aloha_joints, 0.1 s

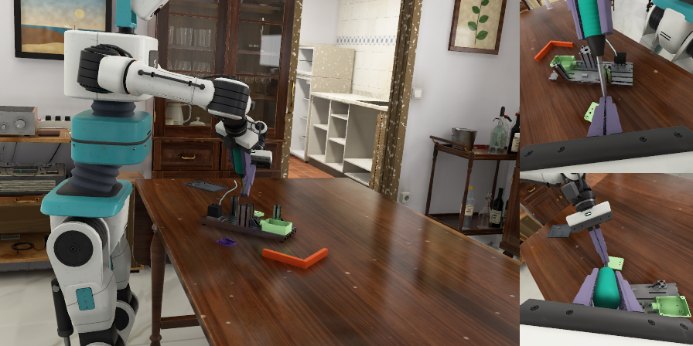R joints 83 18 -98 107 -112 46 -132, 411 129 944, 16 59 -79, 76 -58 -28, 37. L joints 63 55 -88 77 -53 68 -101, 434 219 839, -18 -68 -71, -97 26 0, 2. Torso joints 409. Base. Camera 319 -1539 1292, 9 97 -21, 99 -8 7
[1.098, 0.967, -1.538, 1.342, -0.919, 1.185, -1.762, 0.01, 1.444, 0.317, -1.707, 1.862, -1.957, 0.810, -2.309, 0.29, 0.409, 0.000, 0.000, 0.000]

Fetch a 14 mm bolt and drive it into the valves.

[1.097, 0.967, -1.535, 1.342, -0.912, 1.186, -1.766, 0.00, 1.429, 0.324, -1.694, 1.868, -1.968, 0.818, -2.234, 0.00, 0.409, 0.000, 0.000, 0.000]
